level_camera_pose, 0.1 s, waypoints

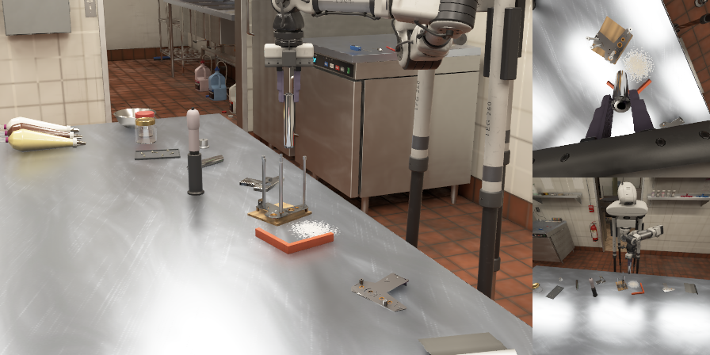R 51 327 1665, 0 100 1, 100 0 0, 24. Base. Camera 648, 0 30 95, 100 1 0
R513582666500600501600500500024 B500500500

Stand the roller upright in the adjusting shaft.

R513582666500600501600500500014 B500470500
